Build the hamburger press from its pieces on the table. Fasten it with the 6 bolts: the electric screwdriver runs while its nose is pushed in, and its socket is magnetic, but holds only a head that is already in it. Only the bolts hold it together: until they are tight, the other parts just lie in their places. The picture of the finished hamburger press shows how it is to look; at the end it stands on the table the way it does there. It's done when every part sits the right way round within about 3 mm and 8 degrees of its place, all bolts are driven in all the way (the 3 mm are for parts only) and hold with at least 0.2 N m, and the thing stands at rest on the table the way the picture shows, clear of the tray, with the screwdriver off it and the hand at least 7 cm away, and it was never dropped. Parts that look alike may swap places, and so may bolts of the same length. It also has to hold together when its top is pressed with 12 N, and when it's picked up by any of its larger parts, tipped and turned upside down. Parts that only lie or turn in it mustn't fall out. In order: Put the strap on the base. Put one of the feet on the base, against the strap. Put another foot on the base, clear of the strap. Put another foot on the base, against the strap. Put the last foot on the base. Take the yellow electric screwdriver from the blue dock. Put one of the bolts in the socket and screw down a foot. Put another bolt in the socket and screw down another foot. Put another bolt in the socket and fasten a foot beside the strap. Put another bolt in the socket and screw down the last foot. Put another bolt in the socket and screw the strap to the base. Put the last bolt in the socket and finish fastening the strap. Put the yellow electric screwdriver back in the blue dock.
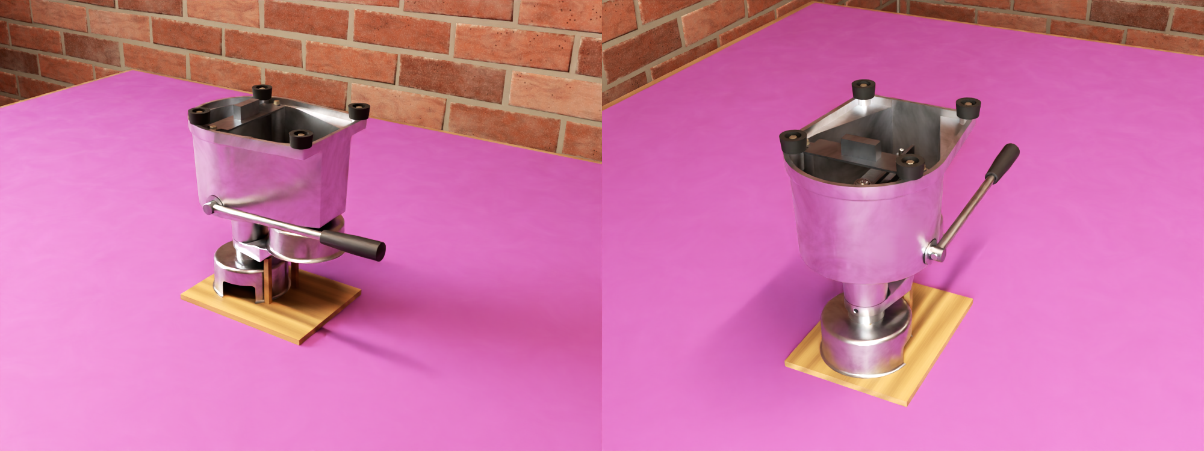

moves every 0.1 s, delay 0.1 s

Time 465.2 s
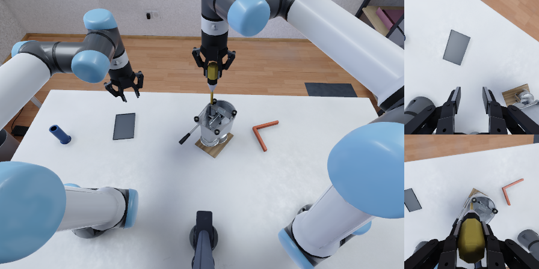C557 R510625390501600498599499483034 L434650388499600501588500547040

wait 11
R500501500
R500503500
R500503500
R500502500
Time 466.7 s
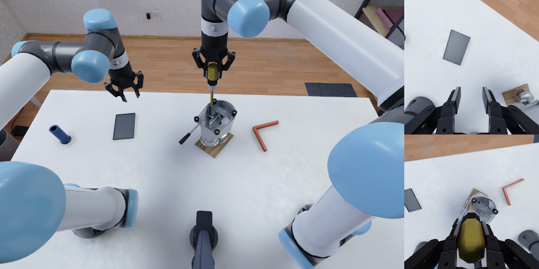C557 R510626390501600498599499483034 L434650388499600501588500547040

hold
hold
hold
hold
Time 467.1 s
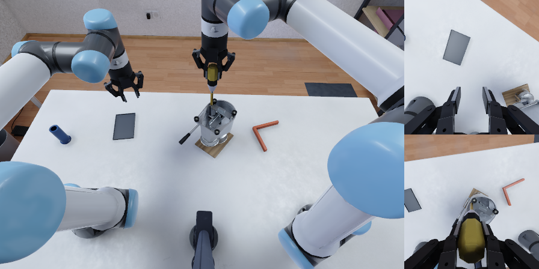C557 R510626390501600498599499483034 L434650388499600501588500547040

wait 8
R500501500
R500503500
R500504500
R500504500
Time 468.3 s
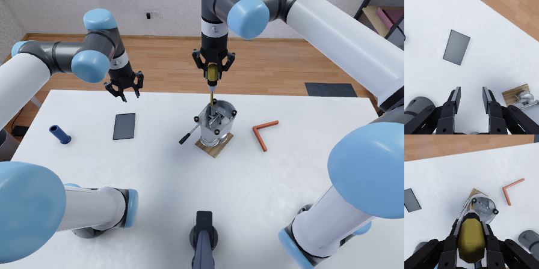C557 R510626390501600498599499483034 L434650388499600501588500547040

hold
R500504500
R500504500
R500505500
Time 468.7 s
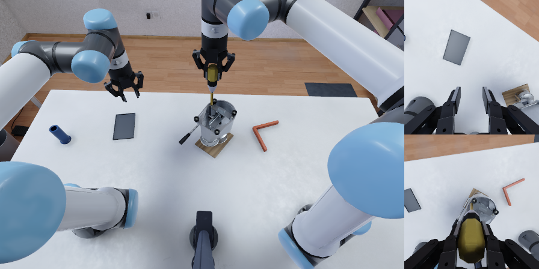C557 R510627390501600498599499483034 L434650388499600501588500547040

hold
hold
R500504500
R500505500
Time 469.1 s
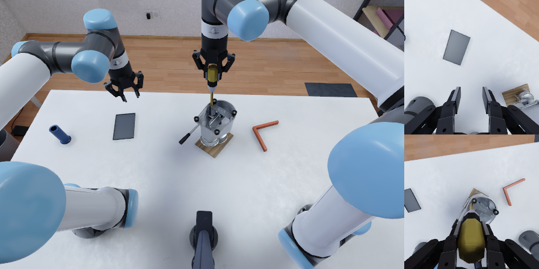C557 R510627390500600498599499483034 L434650388499600501588500547040

hold
hold
hold
R500505500
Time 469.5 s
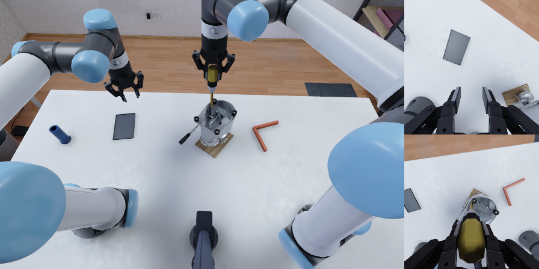C557 R510627390501600498599499483034 L434650388499600501588500547040

hold
hold
hold
hold
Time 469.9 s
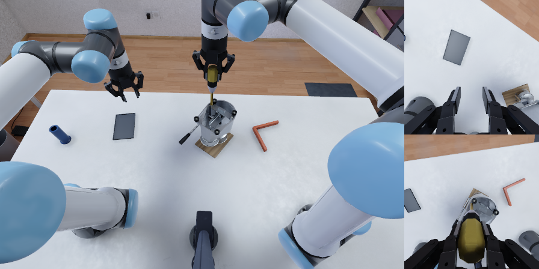C557 R510628390501600498599499483034 L434650388499600501588500547040

hold
R500505500
hold
hold
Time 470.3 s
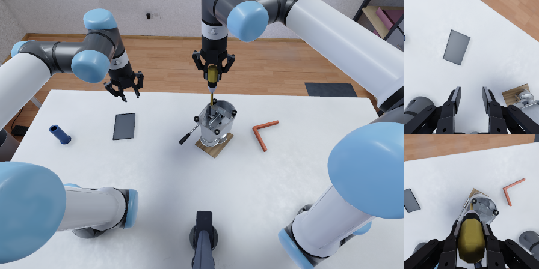C557 R510628390501600498599499483034 L434650388499600501588500547040

R500505500
hold
hold
R500505500
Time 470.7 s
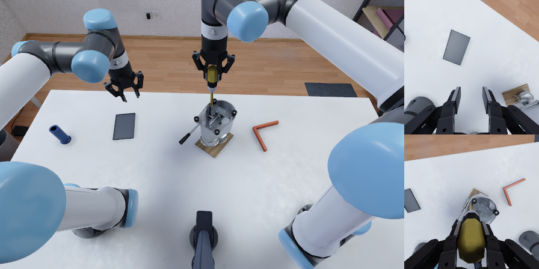C557 R510628390501600498599499483034 L434650388499600501588500547040

hold
hold
R500505500
hold
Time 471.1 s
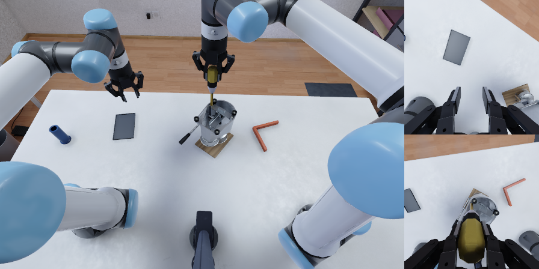C557 R510628390501600498599499483034 L434650388499600501588500547040

R500505500
hold
R500506500
R500505500
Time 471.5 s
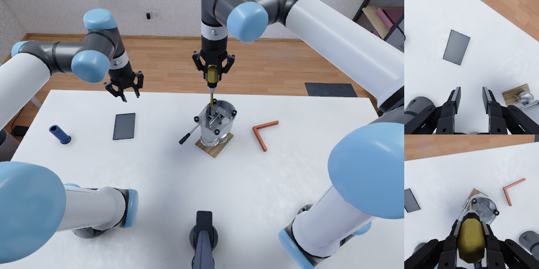C557 R510628390501600498599499483034 L434650388499600501588500547040

hold
hold
R500505500
hold
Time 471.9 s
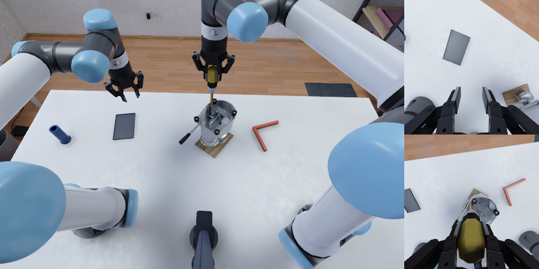C557 R510628390501600498599499483034 L434650388499600501588500547040

hold
hold
R500505500
hold
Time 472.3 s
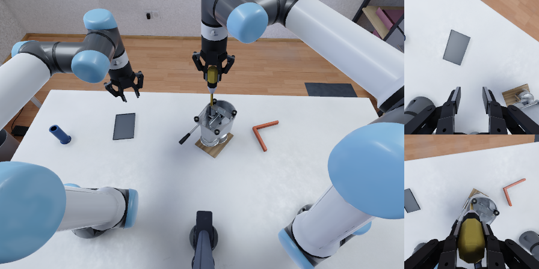C557 R510628390501600498599499483034 L434650388499600501588500547040

hold
hold
hold
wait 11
R500501500 L502500500497501499516
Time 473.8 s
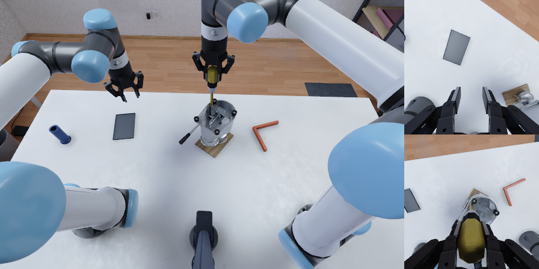C557 R510628390501600498599499483034 L434650388499600501588500547040

R500494500 L505500501492502496500
R500486500 L509501501485503493500
R499477500 L514501502478505490500
R491475499500497500500 L517501502473505488500
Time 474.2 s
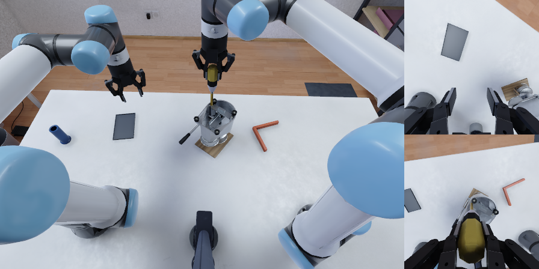C557 R510624390501600498599499483034 L437650388506599485590501543056

R478483497500490500500 L518502503471504486500
R469495495500483500500 L520503503471503484500
R467504495500479500500 L522504504470501483500
R467514495499477500500 L523503506470498484500
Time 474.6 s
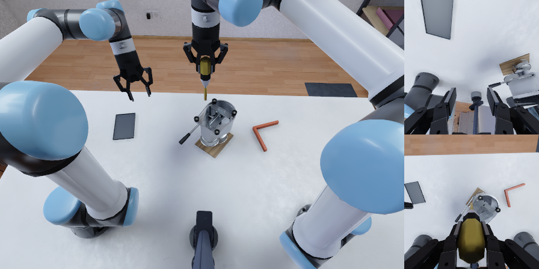C557 R501619389501600499600499501034 L445651389522582447593499538056

R466524495499476501500 L524504507470496483500
R467532495500478501500 L525504506471494483500
R469537495500481501500 L526505507471492484500
R470539495500481500500 L526505507471491485500
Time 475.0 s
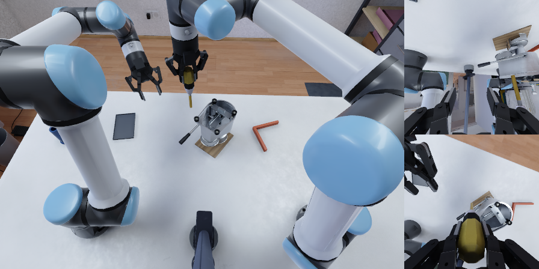C557 R488628387501600498595499531034 L454652392539551424590495543056

R473538496500481500500 L524505507472489486500
R478531496501483501500 L520504506476489488500
R485522497501487501500 L514503505482491491500
R491511498500493501500 L508501503489494495500
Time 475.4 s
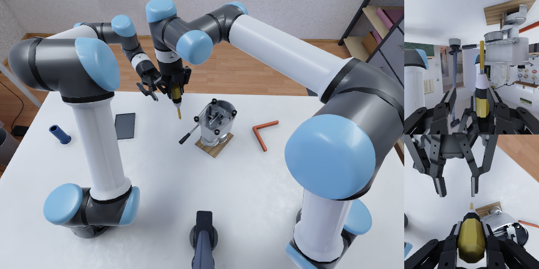C557 R475646385502600498581499558034 L466655394558508419582498558056

R497504500500498500500 L503501502495497498500
hold
hold
hold
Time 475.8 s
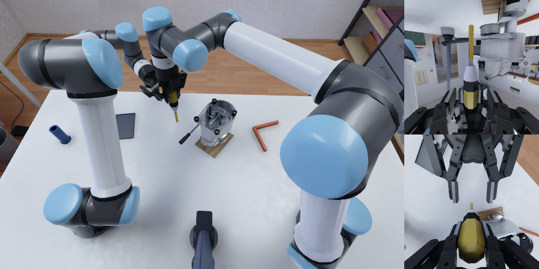C557 R474648385502600499579499561034 L467655395561501421579500561056

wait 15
L502500496
L505500491
L509500487
L511500486
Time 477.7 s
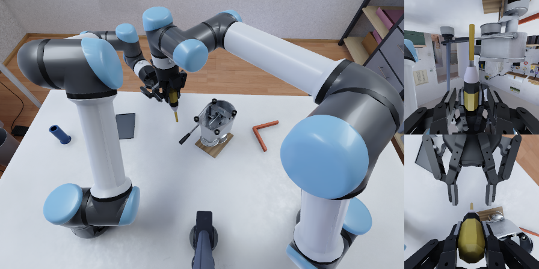C557 R474648385502600499579499561034 L468655393561500421579500561056

L511500486500500500500
L510500487
L509500488
L508500490
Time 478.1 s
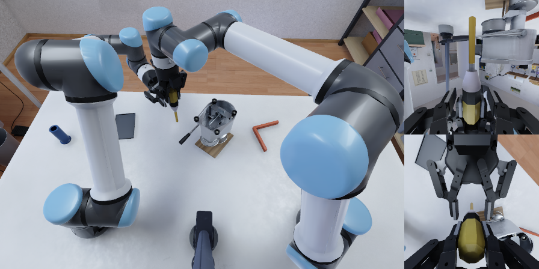C557 R474648385502600499579499561034 L472655387561500421579500561056

L505500494
L502500498
hold
L500500500500500500460
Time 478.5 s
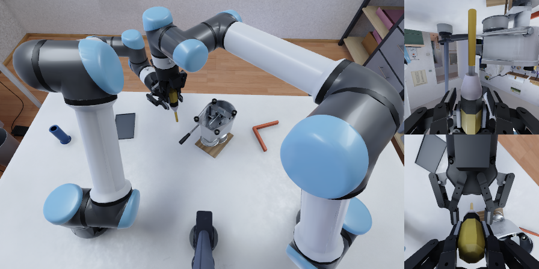C557 R474648385502600499579499561034 L475655384561500421579500561056

L500500500500500500460
L500500500500500500460
L500500500500500500490
L500500500500500500490
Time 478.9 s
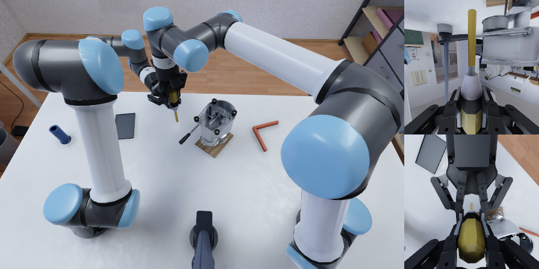C557 R474648385502600499579499561034 L475655384561500421579500561034

L500500499500500500490
hold
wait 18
R500500500500500500522
hold
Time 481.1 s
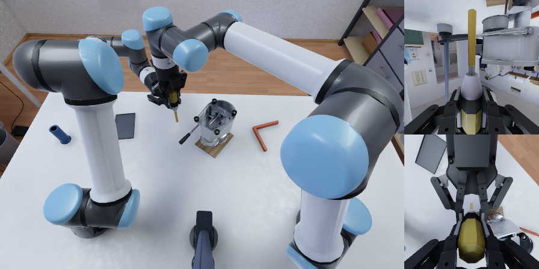C557 R474648385502600499579499561034 L475655384561500421579500561034

R500500500
hold
hold
hold
R500496500
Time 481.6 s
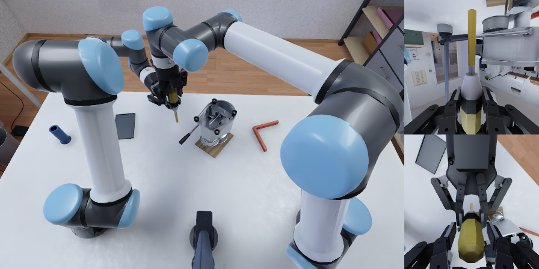C557 R474648385502600499579499561056 L475655384561500421579500561034

R500488500
R501480500
R501475500
R501472500 L498499504
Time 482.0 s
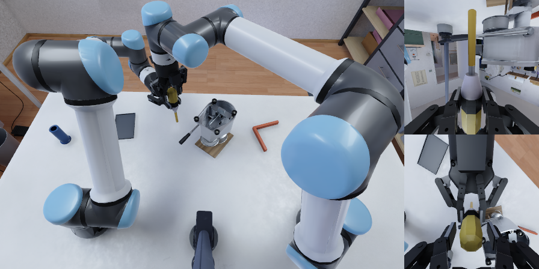C557 R474643385502600499579499561056 L475655384561500421579500561034

R500470500 L493500510
R505472500500501500484 L485500513
R512476499500503500500 L477499512500498500500
R524484500500507500500 L468498508500496500500
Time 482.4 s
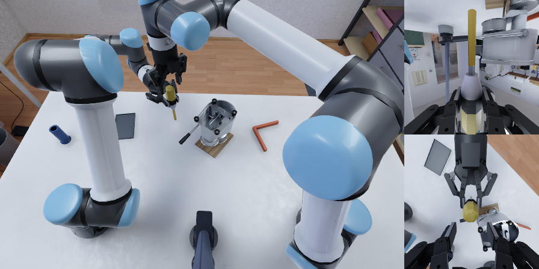C557 R475631385501600499580499561045 L471655387561500421579500561034

R538492500499511500500 L458498502500494500500
R544498499500513500500 L452498497500493500500
R543500498500515500500 L451496494500493500500
R542502499500516499500 L451496493500493500500
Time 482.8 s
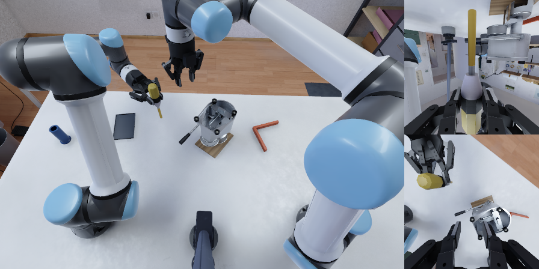C557 R489627384501600499587500548040 L454655389568500426574500568034

R542504500500517499500 L451497494500493500500
R546506500500518499500 L450498495500494500500
R550508499500517500500 L450498495500494500500
R551509499501516500500 L450497495500494500500
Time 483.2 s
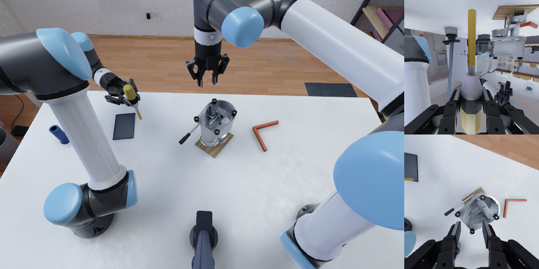C557 R508628384501600498597500525040 L433654386576500434566500576034

R551510499501515499500 L450496494500495501500
R552511499500513499500 L449496494500495501500
R553511498500512499500 L449496495500494500500
R552512498500512499500 L450496495500494499500
